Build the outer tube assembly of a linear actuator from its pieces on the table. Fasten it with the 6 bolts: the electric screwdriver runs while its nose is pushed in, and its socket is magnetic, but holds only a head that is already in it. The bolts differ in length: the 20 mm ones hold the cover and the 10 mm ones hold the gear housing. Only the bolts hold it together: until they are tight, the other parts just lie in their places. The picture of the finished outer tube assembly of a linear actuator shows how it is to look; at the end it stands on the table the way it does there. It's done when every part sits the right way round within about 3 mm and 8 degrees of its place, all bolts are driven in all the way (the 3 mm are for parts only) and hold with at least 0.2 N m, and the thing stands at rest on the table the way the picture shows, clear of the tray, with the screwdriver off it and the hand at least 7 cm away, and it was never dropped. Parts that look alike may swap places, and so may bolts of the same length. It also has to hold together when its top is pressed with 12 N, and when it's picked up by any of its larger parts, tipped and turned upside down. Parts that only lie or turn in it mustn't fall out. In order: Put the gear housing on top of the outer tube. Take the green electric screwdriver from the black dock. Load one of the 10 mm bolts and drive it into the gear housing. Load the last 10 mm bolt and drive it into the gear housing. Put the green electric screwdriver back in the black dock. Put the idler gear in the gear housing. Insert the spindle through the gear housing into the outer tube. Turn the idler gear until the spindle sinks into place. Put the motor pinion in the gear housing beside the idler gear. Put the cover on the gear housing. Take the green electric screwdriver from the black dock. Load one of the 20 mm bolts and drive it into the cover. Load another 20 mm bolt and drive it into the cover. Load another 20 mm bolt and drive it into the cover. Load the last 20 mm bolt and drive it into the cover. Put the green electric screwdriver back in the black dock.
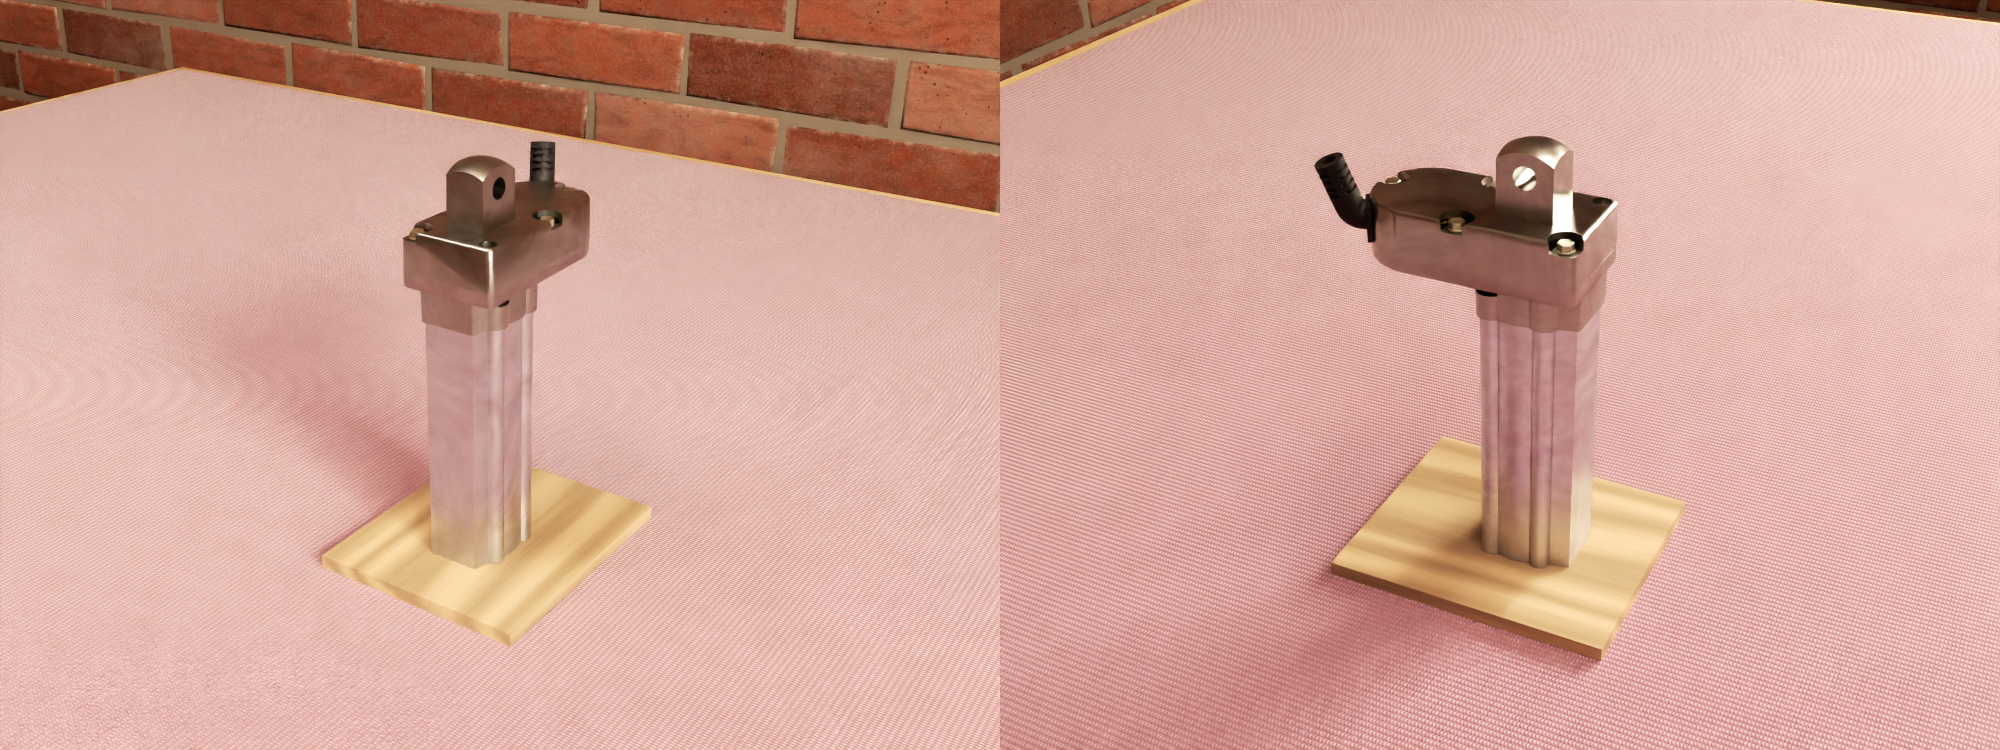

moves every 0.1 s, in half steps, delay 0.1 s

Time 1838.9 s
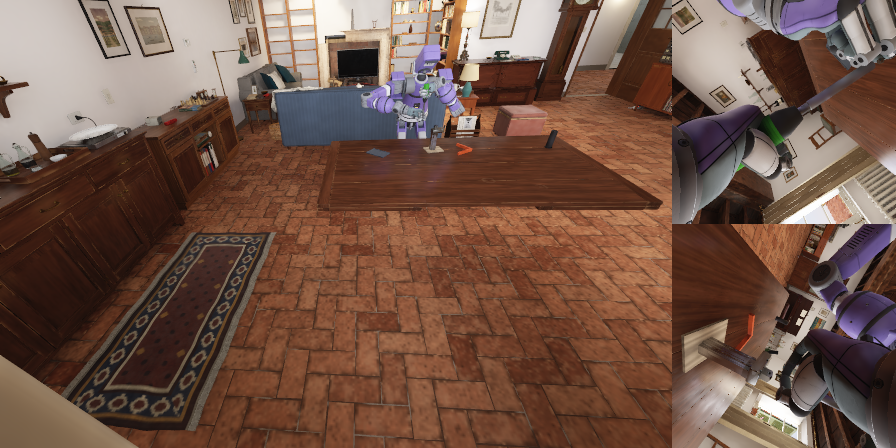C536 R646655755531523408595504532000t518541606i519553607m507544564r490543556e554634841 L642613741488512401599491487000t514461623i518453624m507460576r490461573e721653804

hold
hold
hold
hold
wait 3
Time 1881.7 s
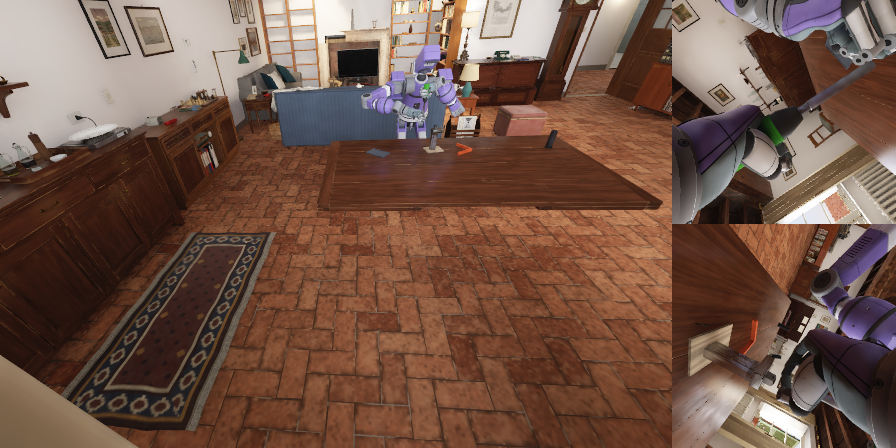C536 R645657755534525410593506537000t517542606i519552607m507544564r490542557e555637841 L644613741488512401599491487000t514461623i517453624m507460576r490461573e722653804

R490510494511522481500t500491501r500499506 L576492505500508500500
R493508495510522479500r500499505 L578492504502508499500
R491508495509520482500m500500502 L573492504503508501500
R488508493510522484500m500500502 L573490504501510502500
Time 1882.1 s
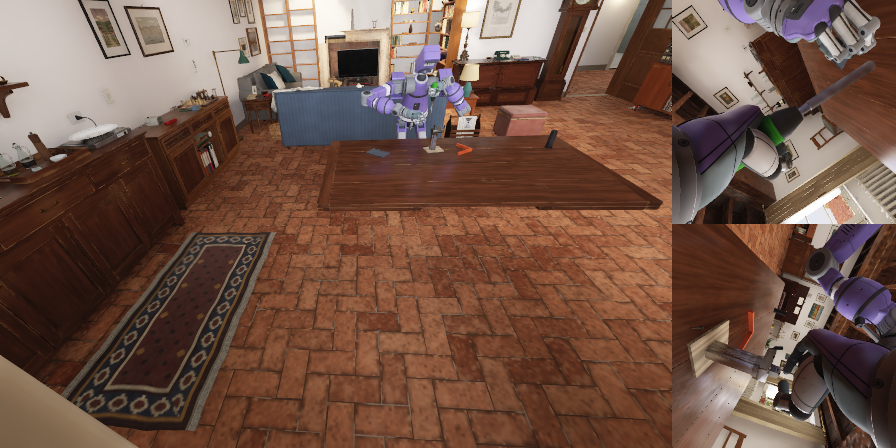C536 R644659754525528407597492523004t518533606i518561608m506543573r490541564e554630840 L657612743484511402598491483000t514461623i517453624m507460576r490461573e735653807

R485512492511524481500 L585490505500510500500
R487514491512528479500 L595490507500510500500
R484514490514528478500 L600488509500510500500
R485514492512528479500 L597488506501510502500
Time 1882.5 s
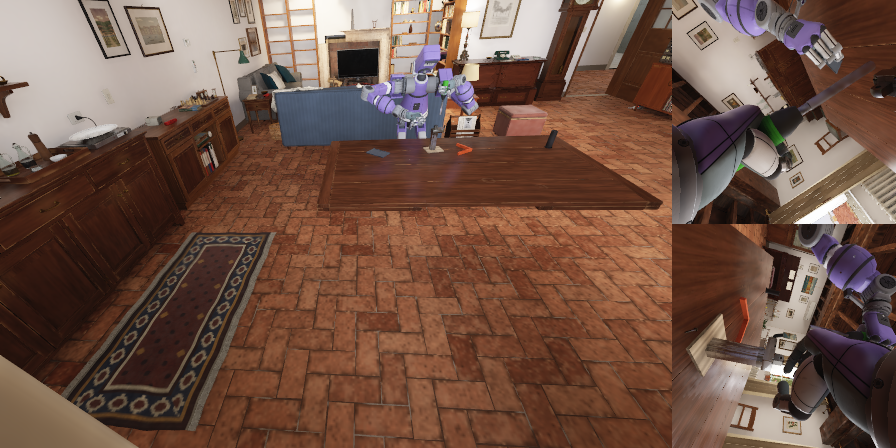C536 R640662752513533406597476505005t518532607i518561608m506543574r490541566e555622838 L675610744477511403597492476000t514461623i517453624m507460576r490461573e751652813

R485514492511528477500 L592488506501510502500
R487514491513528476500 L583490506500510500500
R486512489514528478500 L566492503502508499500
R486512489514528478500e513502485 L545496500502504499500
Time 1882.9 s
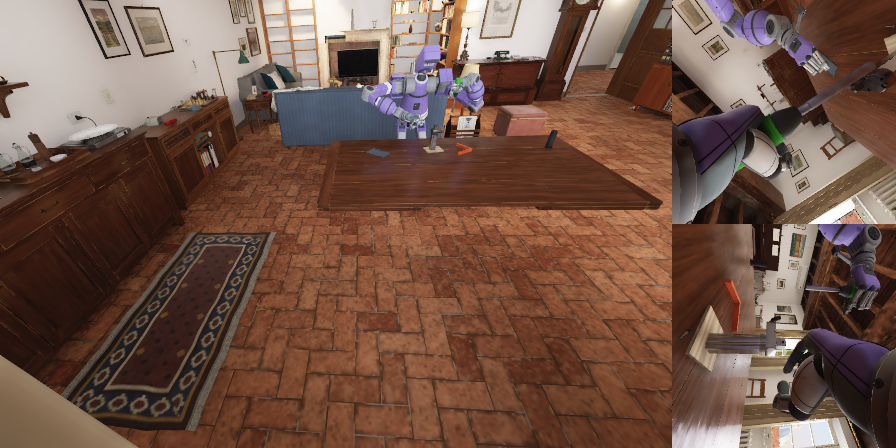C536 R636665750500540409590461483005t518532607i518561608m506543574r490541566e557623836 L694608746469509405595492469000t514461623i517453624m507460576r490461573e764651822

R486512489513528476500 L522498500
R487512491511528477500
R485512492511530477500
R484510490512528479500
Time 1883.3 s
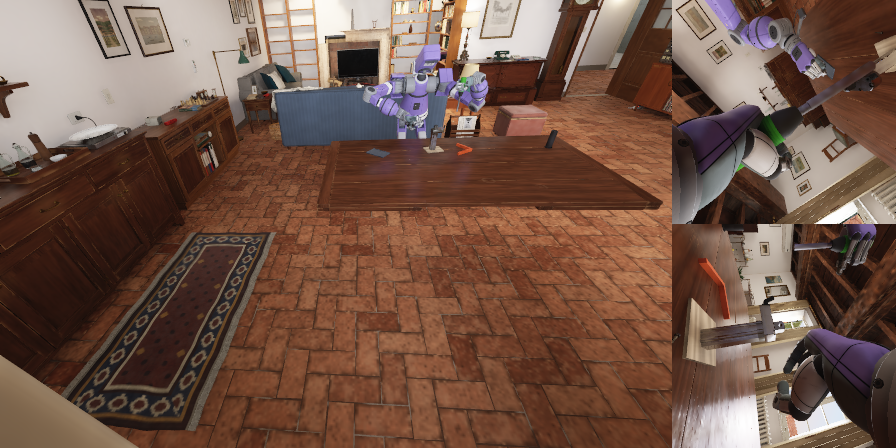C536 R633668748489550414577449461005t518532607i518561608m506543574r490541566e559625833 L700607746467509406594492467000t514461623i517453624m507460576r490461573e766651824

R486512489514528478500 L500498500
R486512489513528476500e514504484 Lt509474488
R486512489511528477500
R483510488512528479500
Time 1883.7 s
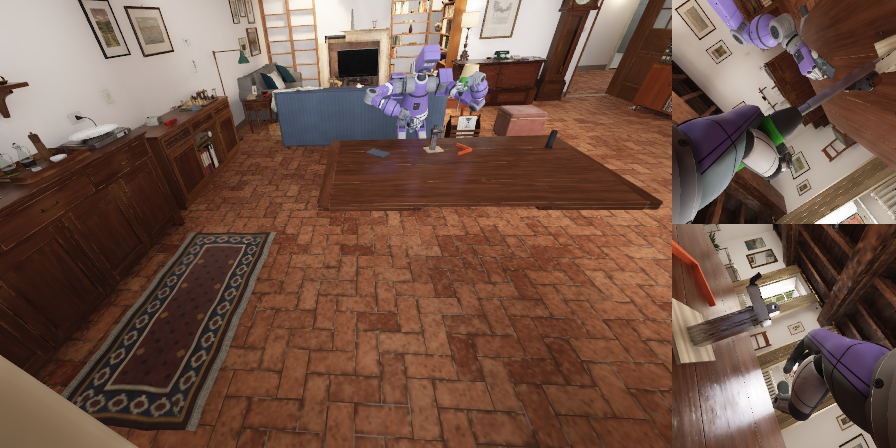C536 R630671746482561423557442441005t518532607i518561608m506543574r490541566e561627830 L700607746468510406594492467000t514461623i517453624m507460576r490461573e766650824

R483510488514528478500
R483510488514528478500
R486512489512528479500
R485512487511528477500e515506486
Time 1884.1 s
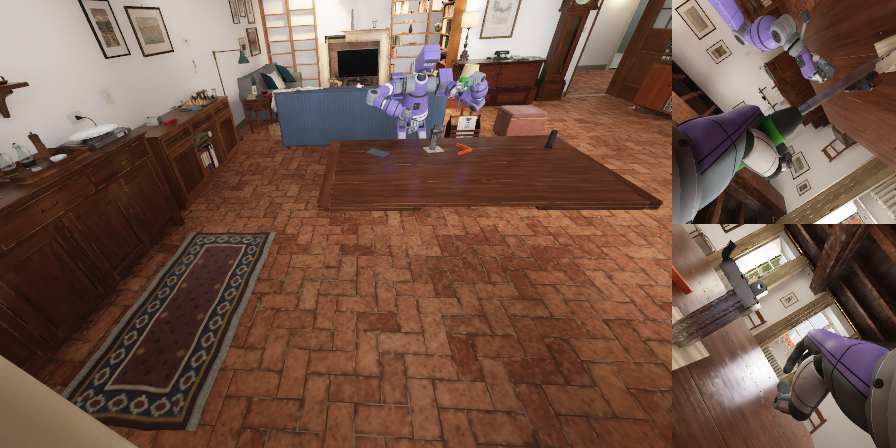C536 R626674744478571433533441426005t518532607i518561608m506543574r490541566e564629828 L700607746468510406594492467000t514461623i517453624m507460576r490461573e766650824

R483512488511528477500
R483512488514528478500
R483512488514528478500
R481512489513528476500
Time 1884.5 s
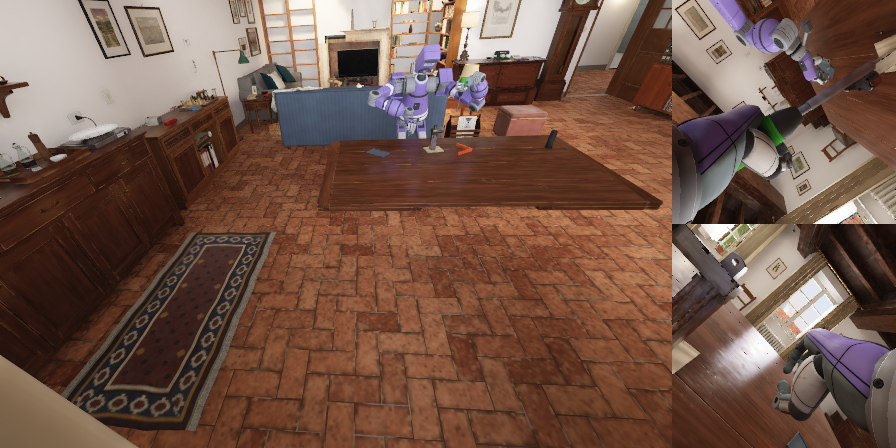C536 R622677742478581445507445417005t518532607i518561608m506543574r490541566e567630825 L700607746468510406594492467000t514461623i517453624m507460576r490461573e766651824

R481512489513530476500
R483512488512528479500e513500487
R483510488512528479500
R480510487512528479500
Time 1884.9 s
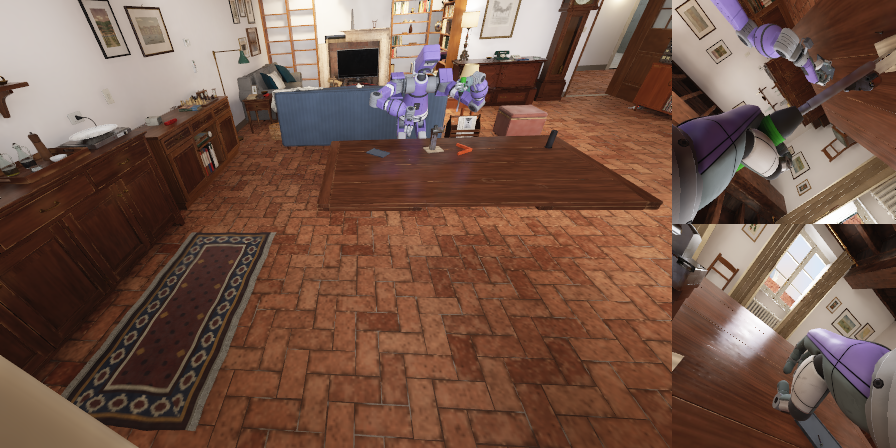C536 R619680740482588456483453413005t518532607i518561608m506543574r490541566e570632823 L700607746468510406594492467000t514461623i517453624m507460576r490461573e766651824

R480510487513528476500
R481514489513528476500
R481514489514528478500 Lt508474488
R481512489512528479500
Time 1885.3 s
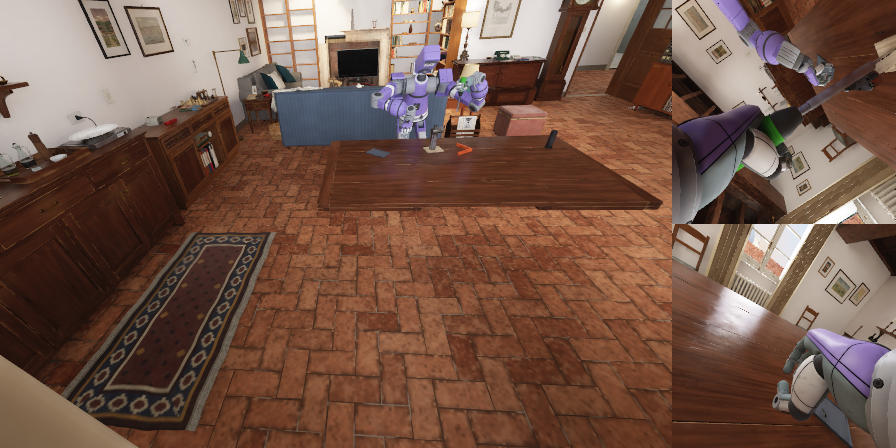C536 R615683737491595469455468416005t518532607i518561608m506543574r490541566e572633821 L700607746468510406594492467000t514461623i517453624m507460576r490461573e766651824

R481512489511528477500
R481514489511526477500e512500492
R481512489512526479500
R482510491511524481500
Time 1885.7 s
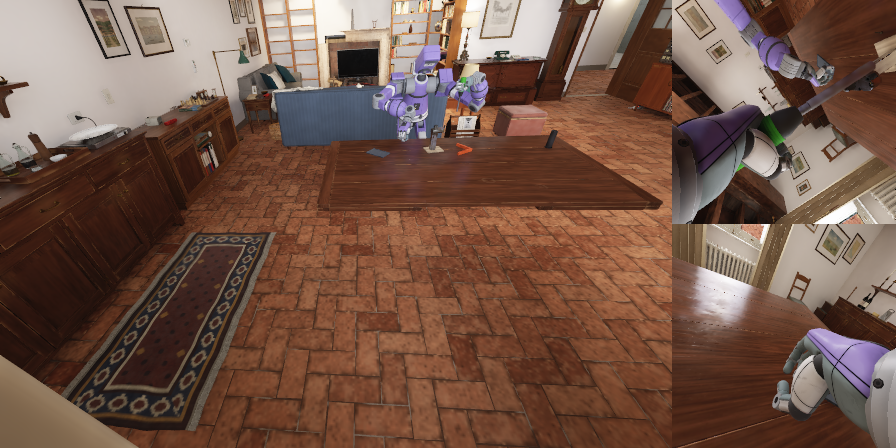C536 R611686735502598479435485425005t518532607i518561608m506543574r490541566e575634820 L700607746468510406594492467000t514461623i517453624m507460576r490461573e766651824

R486510494508518485500
R491506495506512490500
R495502498504508494500
hold
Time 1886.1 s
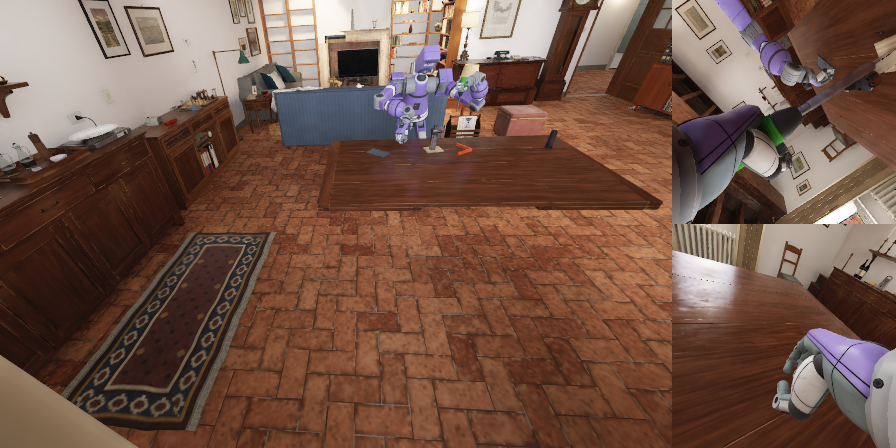C536 R608688734511598484424498435005t518532607i518561608m506543574r490541566e577635819 L700607746468510406594492467000t514461623i517453624m507460576r490461573e766651824

hold
R500500500
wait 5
B499502500
B495506500
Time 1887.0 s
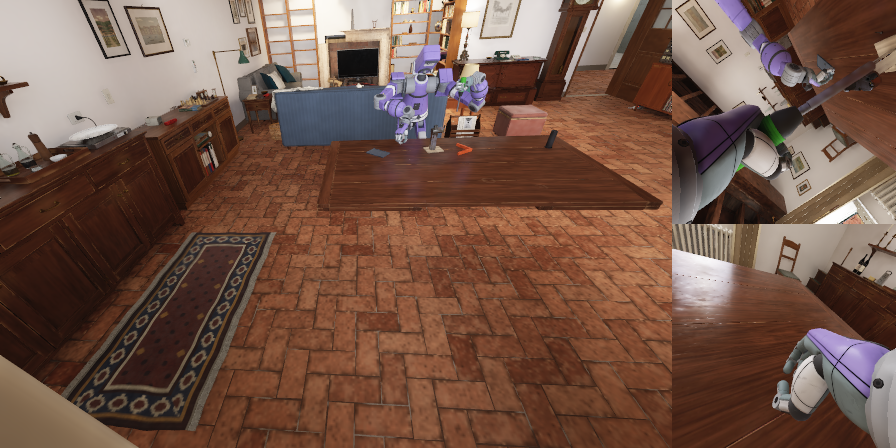C536 R608688734512598485423499436005t518532607i518561608m506543574r490541566e577635819 L700607746468510406594492467000t514461623i517453624m507460576r490461573e766651824

B489513500
B483520500
B478526500
B474530500
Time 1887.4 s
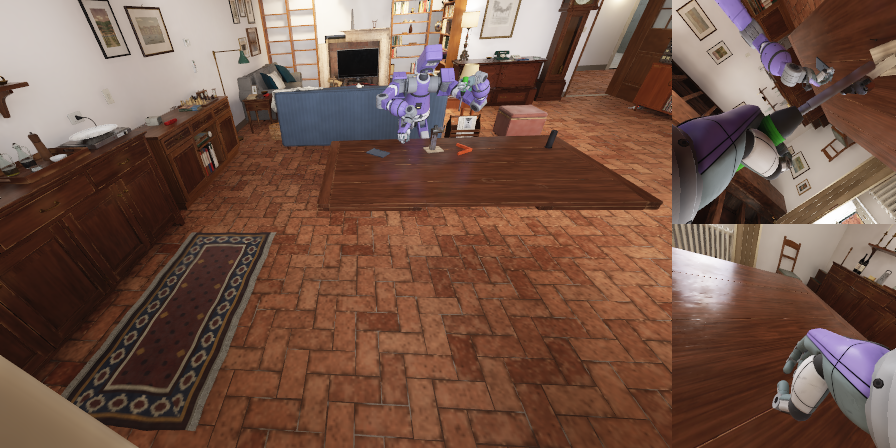C536 R613688737512598485423499436005t518532607i518561608m506543574r490541566e582635822 L704607750468510406594492467000t514461623i517453624m507460576r490461573e771651828

B471532500
B470534500
B470535500
B472533500
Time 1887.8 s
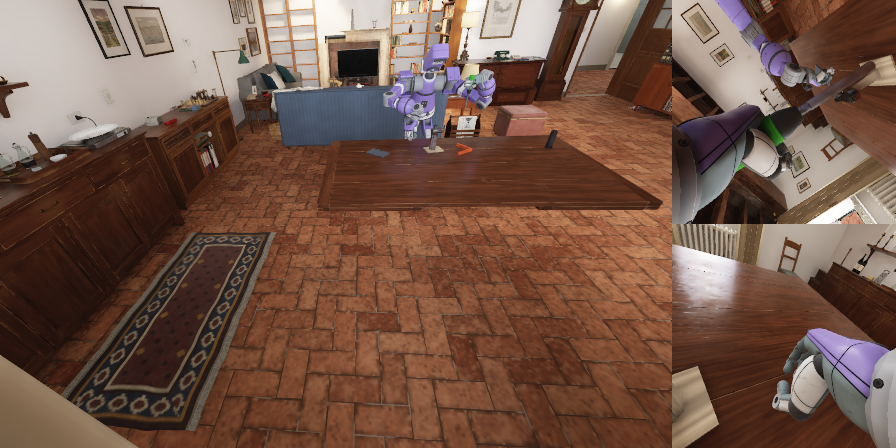C536 R630688750512598485423499436005t518532607i518561608m506543574r490541566e597635833 L721607762468509406594492467000t514461623i517453624m507460576r490461573e786651838

B473531500
B477526500
B482520500
B488514501
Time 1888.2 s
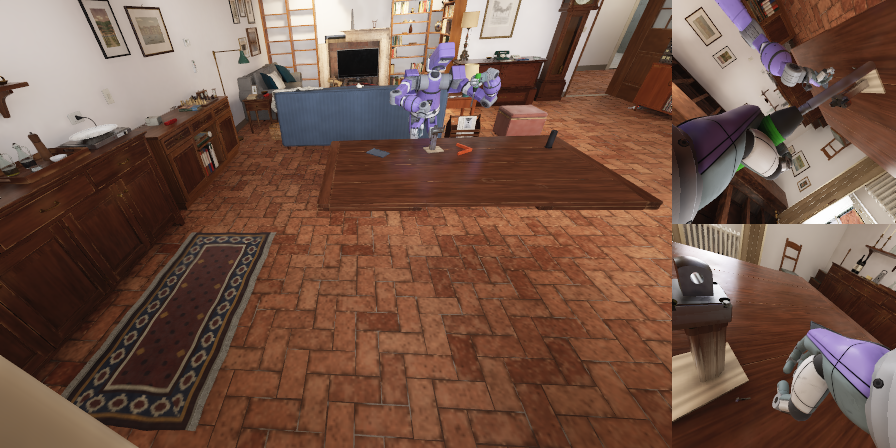C536 R644688760511598485423499436005t518532607i518561608m506543574r490541566e611635843 L735607773468509406594492467000t514461623i517453624m507460576r490461573e800651849

B494508500
hold
hold
hold
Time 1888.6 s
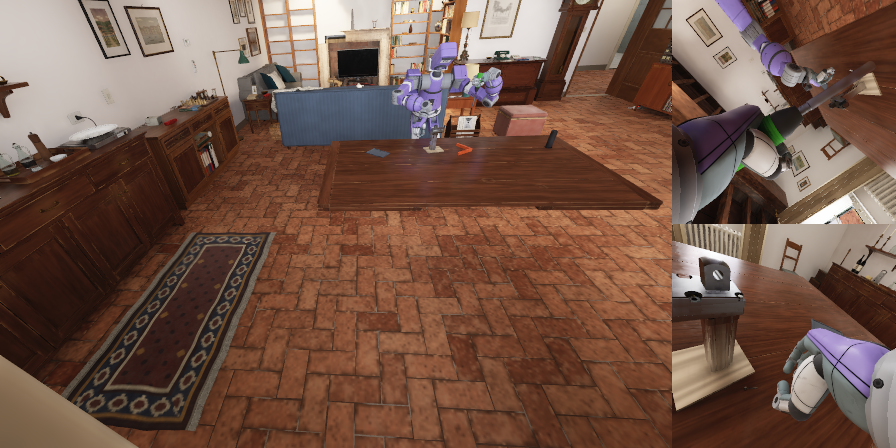C536 R647688762511598485423499436005t518532607i518561608m506543574r490541566e615635846 L738607774468510406594492467000t514461623i517453624m507460576r490461573e804651852

hold
hold
hold
hold
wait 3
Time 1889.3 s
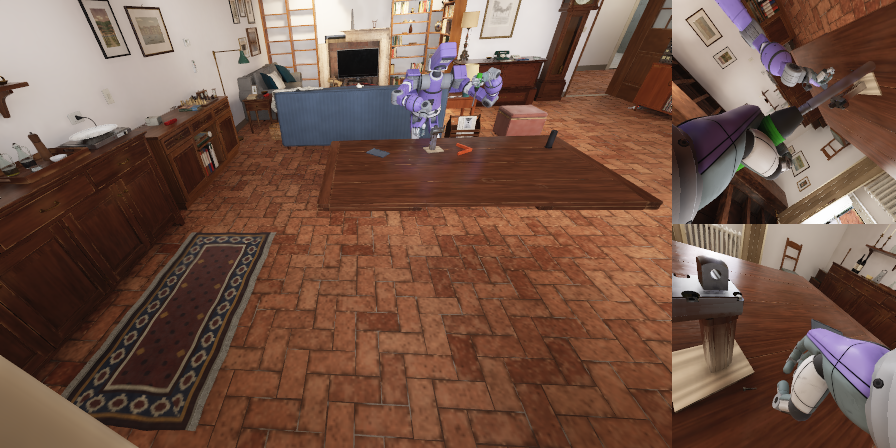C536 R646688762512598485423499436005t518532607i518561608m506543574r490541566e615635846 L738607774468510406594492467000t514461623i517453624m507460576r490461573e804651852

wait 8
R504512498
R507528496
R511540495
R513542494
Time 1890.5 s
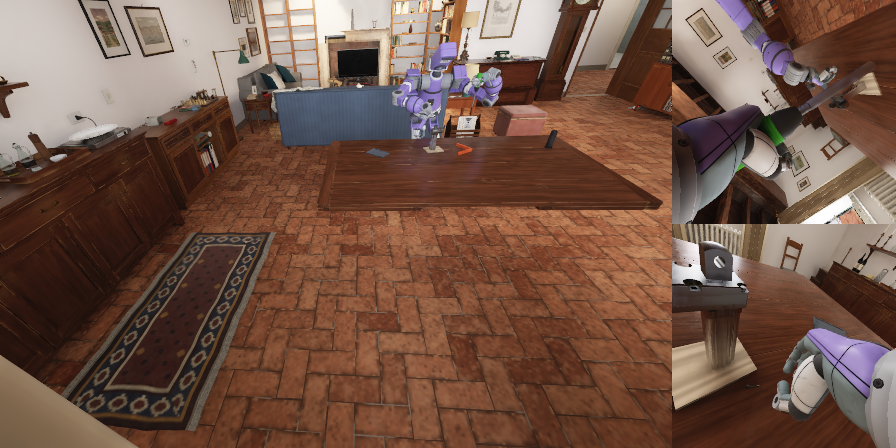C536 R647692761512598485423499436005t518532607i518561608m506543574r490541566e616636846 L738607774468510406594492467000t514461623i517453624m507460576r490461573e804651852

R509532496
hold
R500502500
hold
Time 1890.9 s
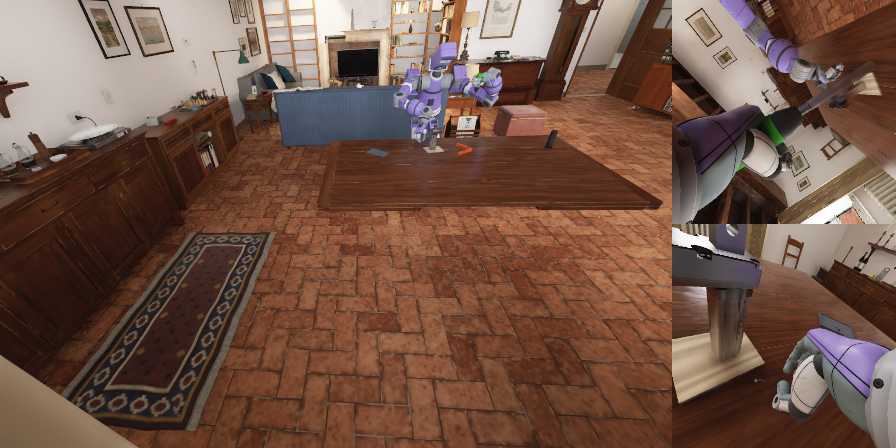C536 R649697760512598485423499436005t518532607i518561608m506543574r490541566e619640845 L738607774468510406594492467000t514461623i517453624m507460576r490461573e804651852

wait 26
R501502497
R509510491
R515518486
R520526481 Li505524487
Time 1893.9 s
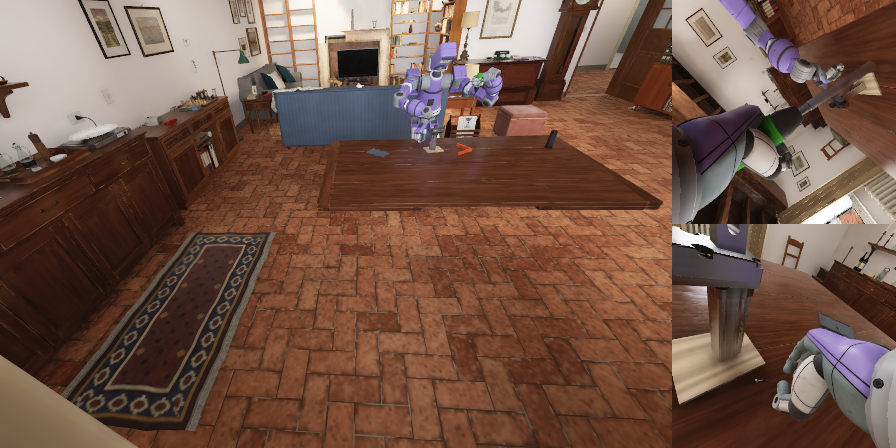C536 R650698760512598485423499436005t518532607i518561608m506543574r490541566e620640845 L738607774468510406594492467000t514461623i517453624m507460576r490461573e804651852

R518526482
R511522490
R503516496 Li505525486
hold
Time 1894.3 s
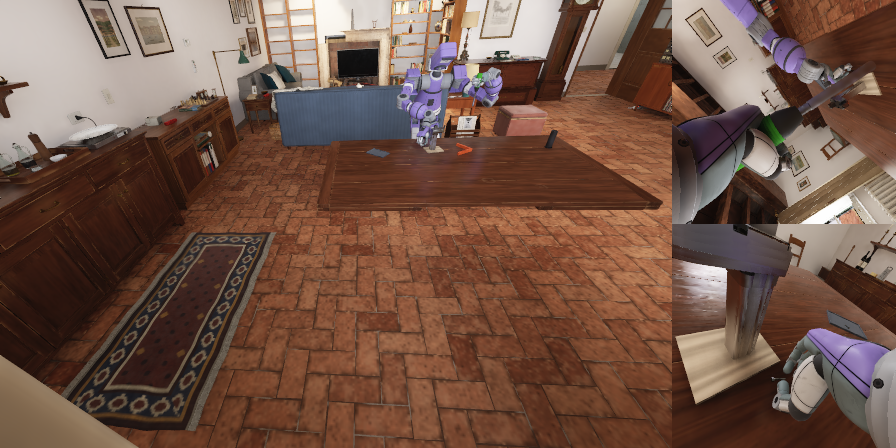C536 R653704756512598485423499436005t518532607i518561608m506543574r490541566e626643843 L738607774468510406594492467000t514461623i517453624m507460576r490461573e804651852

hold
R501500502
hold
hold
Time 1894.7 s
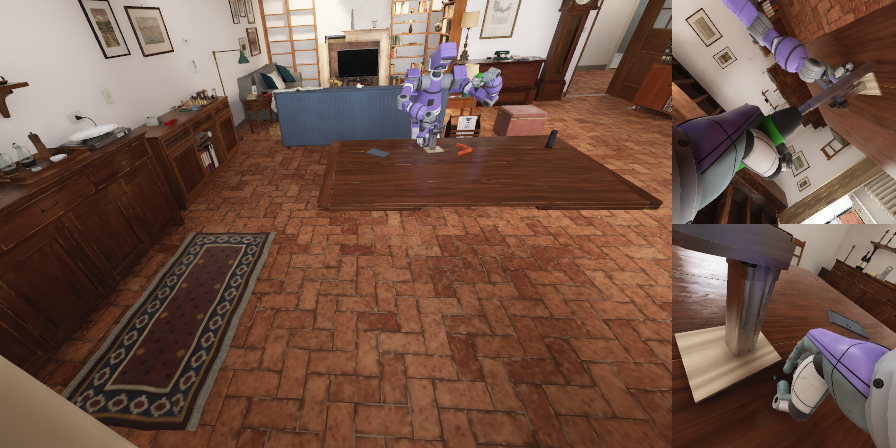C536 R653705756512598485423499436005t518532607i518561608m506543574r490541566e626643843 L738607774468510406594492467000t514461623i518453624m507460576r490461573e804651852

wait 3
R500500500
R500502500
R500504500
R500504500
R500504500
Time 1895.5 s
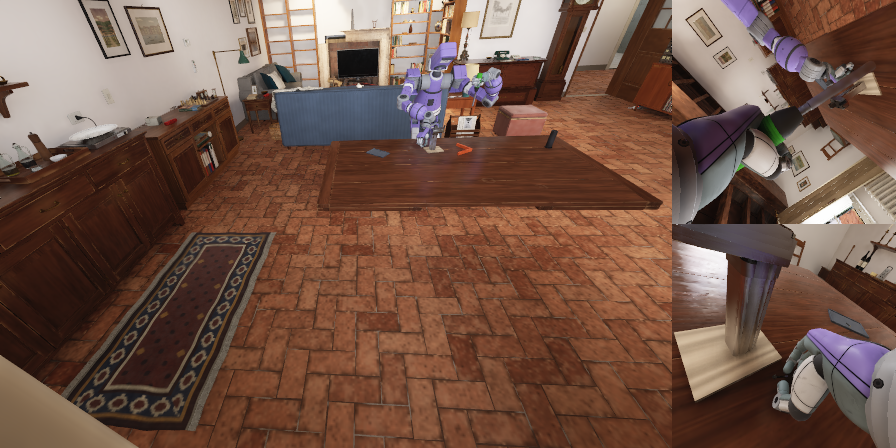C536 R653705756512598485423499436005t518532606i518561608m506543574r490541566e626644843 L738607774468510406594492467000t514461623i518453624m507460576r490461573e804651852

R500504500
R500504500
hold
Rt500504500i500496500
Rt500502499i500498499m500500499
Rt500504498i500496498m500500497r500500497
R500504500t500504499
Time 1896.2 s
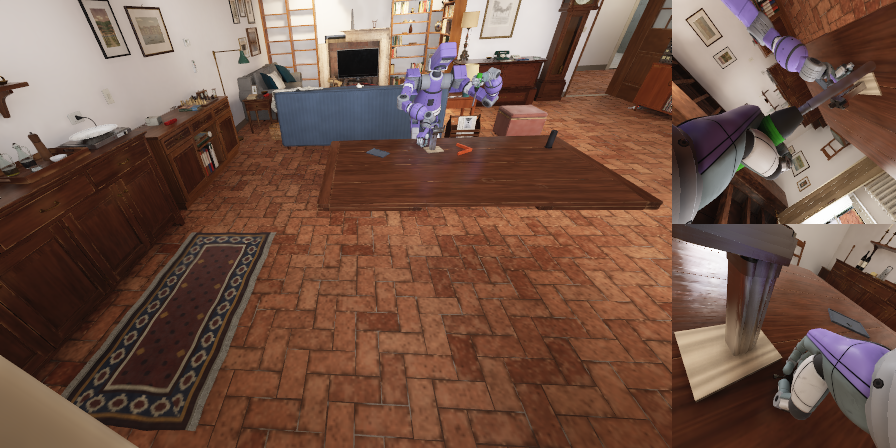C536 R653705756512598485423499436002t518535605i518559607m506543574r490541566e626644843 L738607774468510406594492467000t514461623i518453624m507460576r490461573e804651852

Rm500500497r500500497
R500502500m500500497r500500497
Ri500498500m500500497r500500497
R500504500t500501500m500500497r500500497
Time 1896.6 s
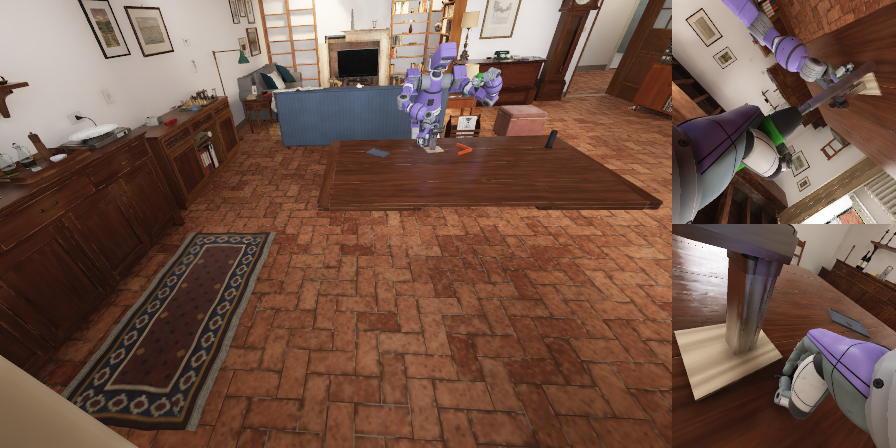C536 R653706756512598485423499436000t518538604i519557606m506543570r490541562e626644843 L738607774468510406594492467000t514461623i518453624m507460576r490461573e804651852

Rm500500497r500500497
Rt500501500i500498500m500500497
Rt500501500m500500497r500501498
Rt500502500m500501498
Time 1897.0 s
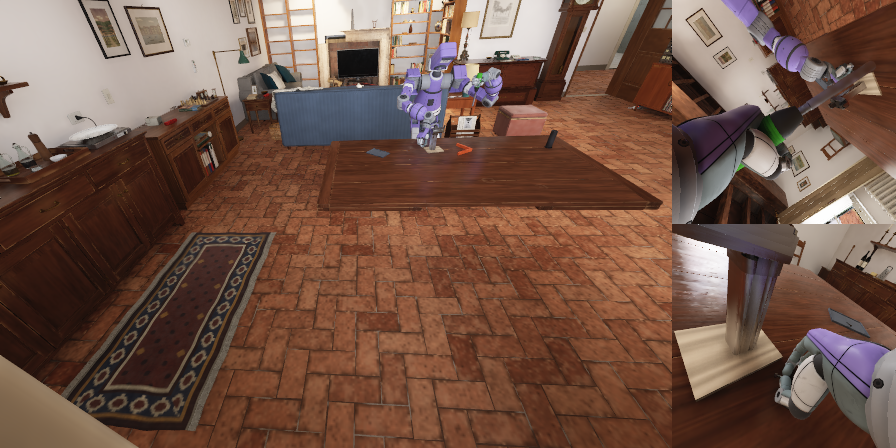C536 R653706756512598485423499436000t518539604i519555606m506543566r490541558e626644843 L738607774468510406594492467000t514461623i518453624m507460576r490461573e804651852

Ri500499500m500501498r500501499
Rm500501499r500501499
Ri500499500
Rt500501500
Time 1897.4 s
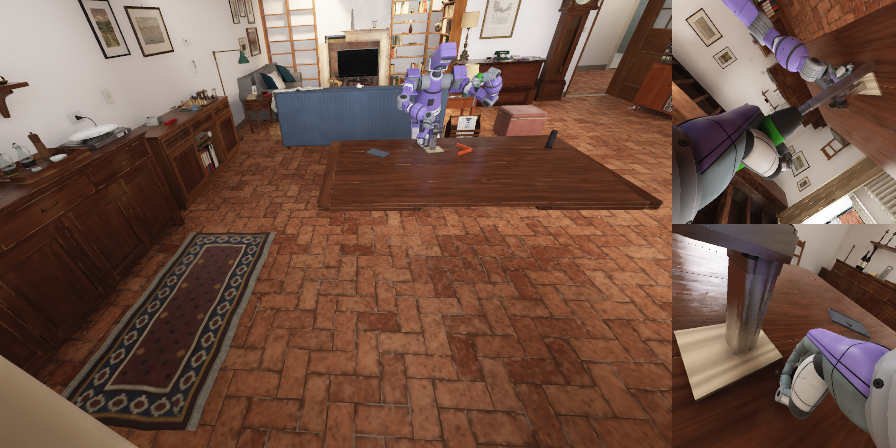C536 R653706756512598485423499436000t518540604i519554606m506544564r490542557e626644843 L738607774468510406594492467000t514461623i518453624m507460576r490461573e804651852

hold
Rt500502500
hold
Ri500498500e540620536
hold
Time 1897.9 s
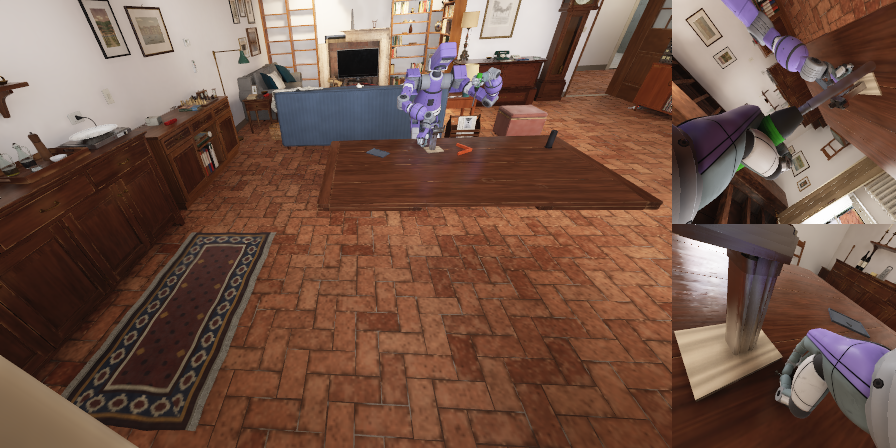C536 R654705756511598484424499435000t518541604i519554606m506544564r490543557e626644843 L738607774468510406594492467000t514461623i518453624m507460576r490461573e804651852

hold
R482508504501504502500t500502499i500497499
R496502500t500502500i500498500
hold
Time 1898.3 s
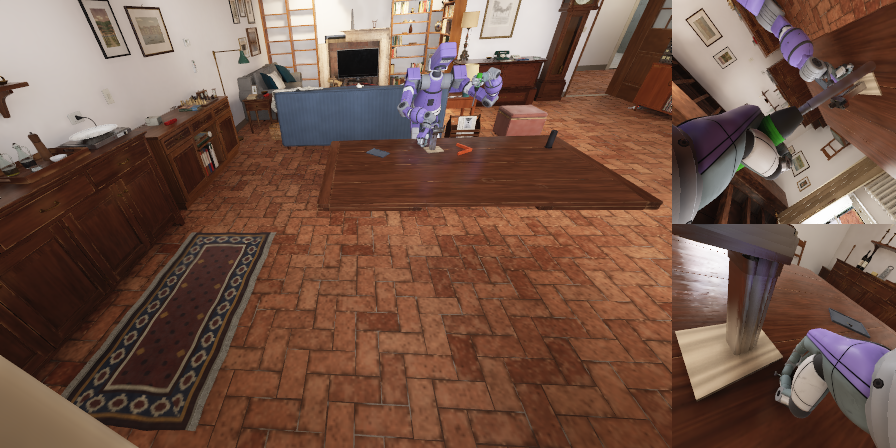C536 R653706756512598485423499436000t518540605i519553606m506544564r490543557e631659847 L738607774468509406594492467000t514461623i518453624m507460576r490461573e804651852

Rm500500501r500500501
hold
R500502500
hold
hold
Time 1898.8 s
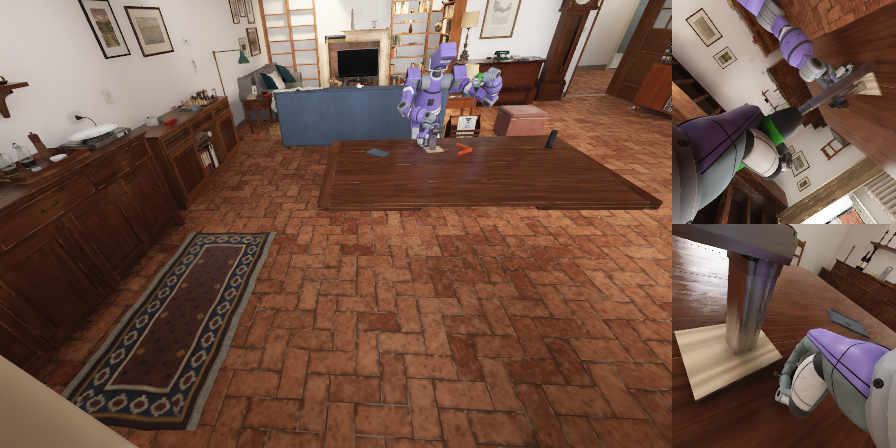C536 R653705756511598485423499436000t518540605i519553607m506544565r490543558e631659847 L738607774468510406594492467000t514461623i518453624m507460576r490461573e804651852

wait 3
Re518526509
hold
R498502501t500503499i500497499
Lt509474488
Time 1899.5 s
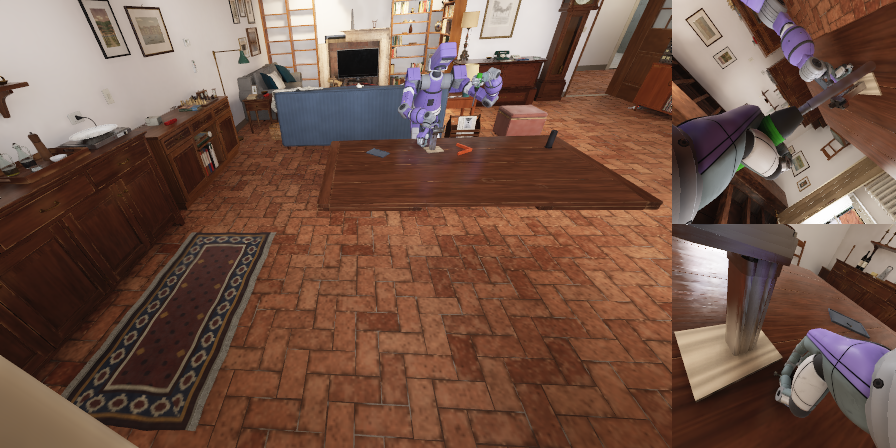C536 R653705756511598485423499436000t518540605i519553607m506544565r490543558e633662848 L738607774468510406594492467000t514461623i518453624m507460576r490461573e804651852

hold
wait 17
Ri501497498
hold
hold
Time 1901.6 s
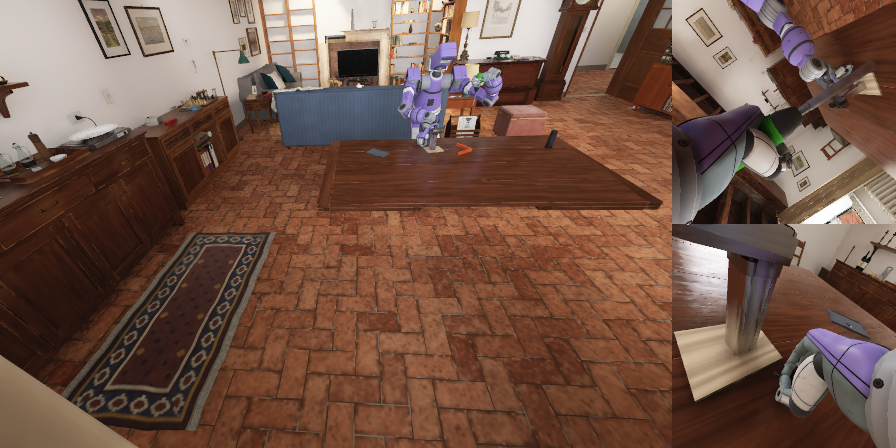C536 R653705756511598485423499436000t518540606i519553607m506544565r490543558e634662848 L738607774468510406594492467000t514461623i518453624m507460576r490461573e804651852

hold
hold
hold
hold
hold
hold
hold
hold
hold
hold
hold
hold
hold
hold
hold
hold
hold
hold
Rt501503499
hold
hold
hold
hold
Li505525486
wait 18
Lt508474489
hold
R498500501
R487496506500494500500 Lt508474488
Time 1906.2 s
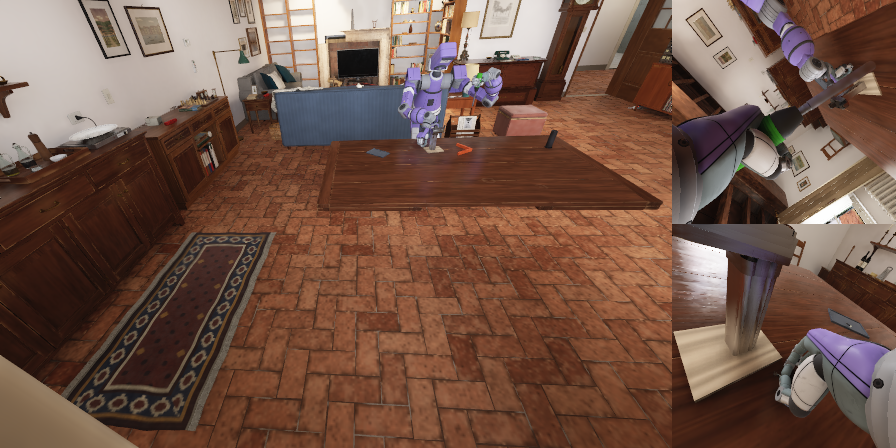C536 R653705756511598485423499436000t518540606i520553607m506544565r490543558e633662848 L738607774468510406594492467000t514461623i518453624m507460576r490461573e804651852

R474490511500486500500
R461490511500476500500
R454494507500470500500m500500499r500500499
R457498503500464500500
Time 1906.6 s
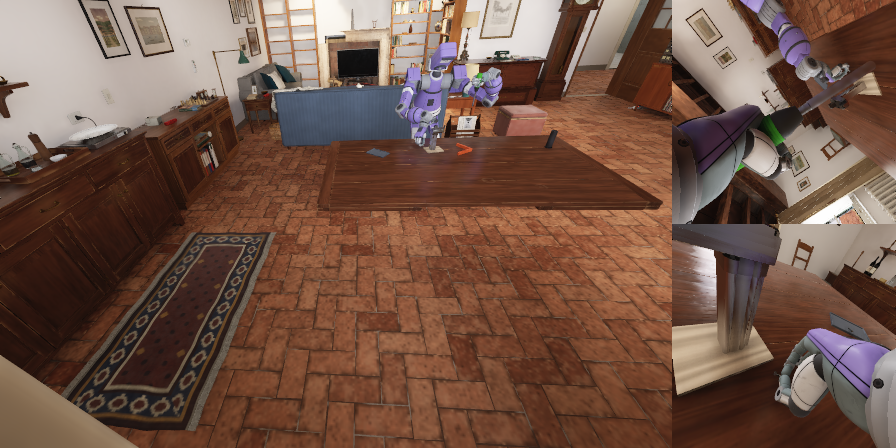C536 R648704758512598486430499429000t518540606i520553607m506544565r490543558e627662851 L738607774468510406594492467000t514461623i517453624m507460576r490461573e804651852

R464500500500462500500t500504498
R470498497499462498500
R470498497499462498500
R470500497500464500500
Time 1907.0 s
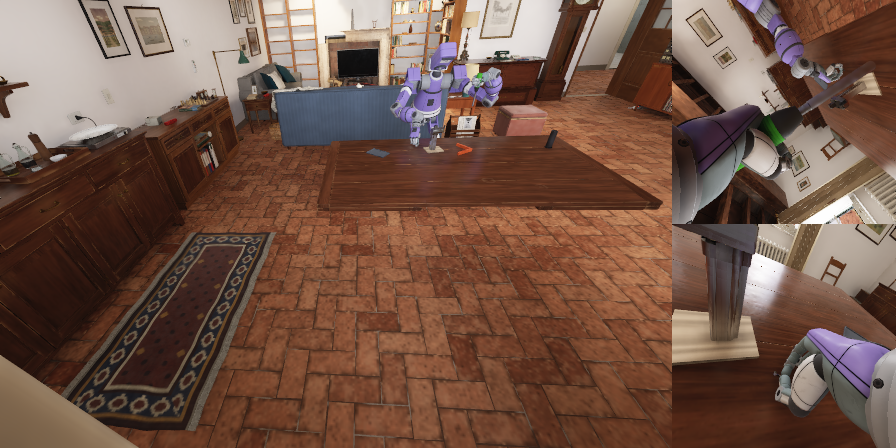C536 R640704758516598490452499412000t518541606i520553607m506544564r490543557e618661856 L738607774468510406594492467000t514461623i517453624m507460576r490461573e804651852

R473502495500466500500
R483504497500478500500
R493508499t500503499i500498499
Rt500501500i500499500
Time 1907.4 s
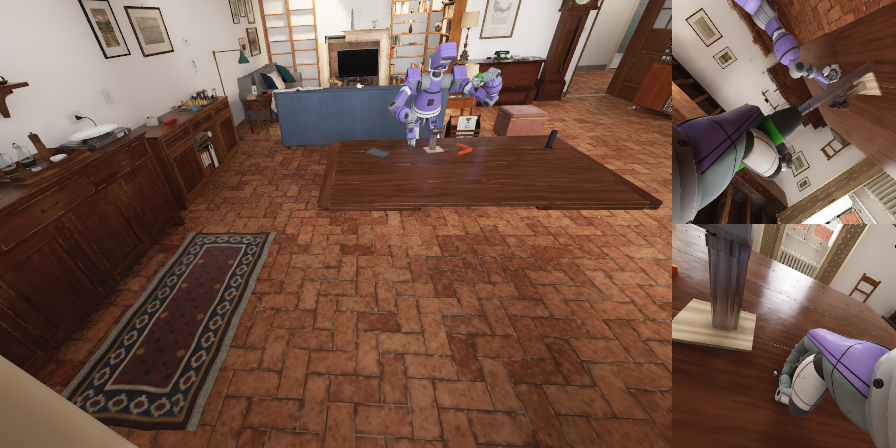C536 R635704758517598494473499404000t518541606i519553607m506544564r490543557e614659857 L738607774468510406594492467000t514461623i517453624m507460576r490461573e804651852

Rt500499500i500501500
Rt500498500
Rt500497500i500502500
Rt500494500i499506500m500499503r500499503
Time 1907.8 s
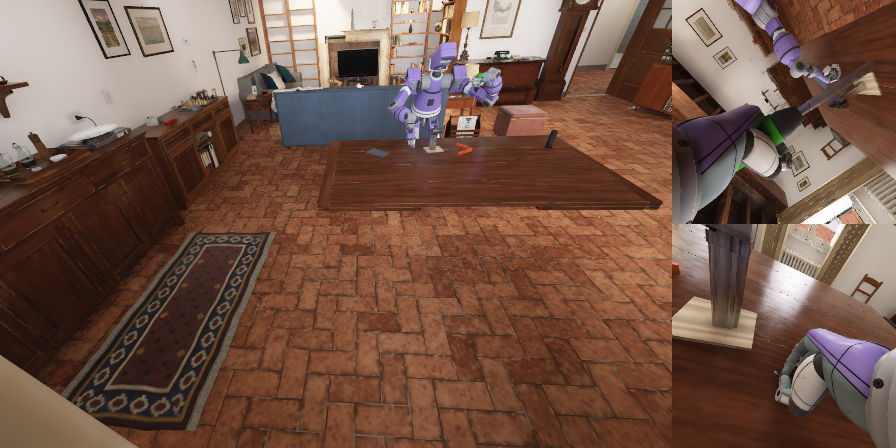C536 R635705757517598494474499404000t518540606i519554608m506544564r490543557e614659857 L738607774468510406594492467000t514461623i517453624m507460576r490461573e804651852

Ri499506500m500500506r500499505
Rm500500506r500498506
Rm500500506r500499505
Rm500500502r500499504
